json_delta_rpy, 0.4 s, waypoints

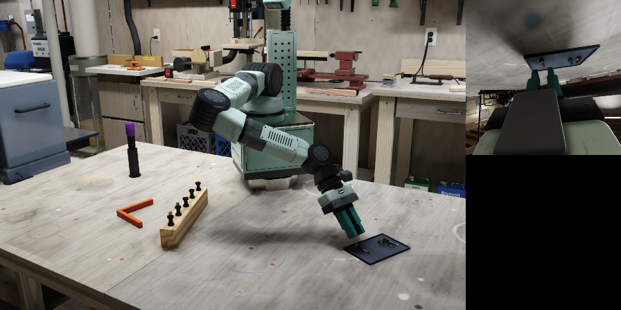R 530 76 48, 61 27 -74, -40 92 0, 19. Camera 1540 -449 627, -93 19 -31, 21 98 -3

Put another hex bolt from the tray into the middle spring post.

{"arm": {"position": {"x": 9.0, "y": 4.4, "z": -17.1}, "rotation": {"roll": 0.0, "pitch": -0.1, "yaw": 0.0}}}
